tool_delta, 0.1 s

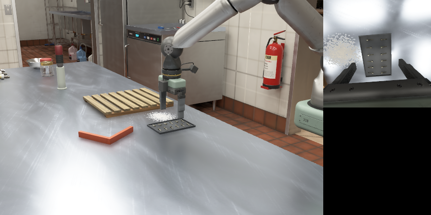R 35 393 1221, 0 100 0, 50 0 -87, 110. Base. Camera 455, 0 30 95, 100 0 0

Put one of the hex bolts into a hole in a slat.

R500500500 B500492500
